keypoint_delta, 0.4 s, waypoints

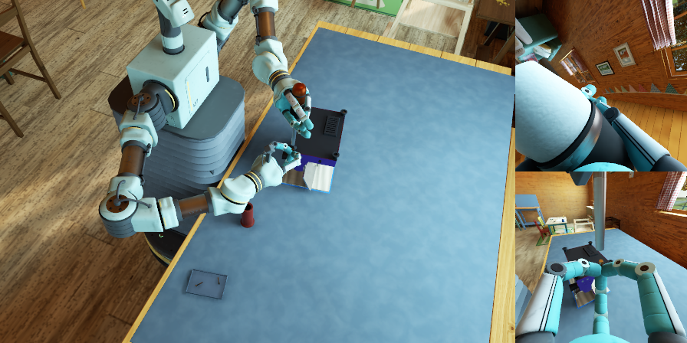R 110 943 802, 69 12 72, 58 50 -64, 0, tips 0 -8 133, 6 4 134, -6 3 133. L 132 757 730, 39 3 -92, 92 -1 39, 20, tips 0 -20 140, 12 -12 155, -15 -8 155. Base. Camera 2034, 1 79 61, 100 -1 0

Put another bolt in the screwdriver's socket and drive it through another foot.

R500507500499501499499501499t500504497i494497495m505498497 L500498500505503503494503498t505485488i500508499m500507499 B500500500
